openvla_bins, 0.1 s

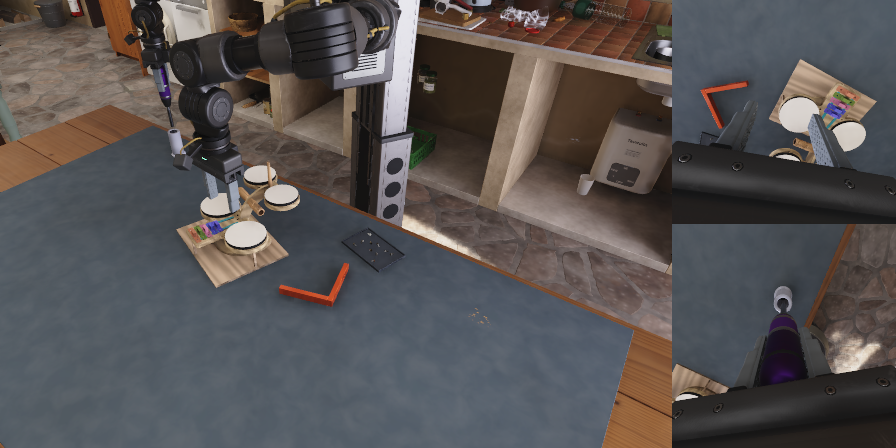R -542 -437 1474, -1 78 62, 8 -62 78, 35. L -235 -52 976, 0 78 62, -75 -41 51, 60. Camera 823, 0 -78 -62

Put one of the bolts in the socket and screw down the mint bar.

131 126 118 128 125 126 58 128 128 128 128 128 128 139
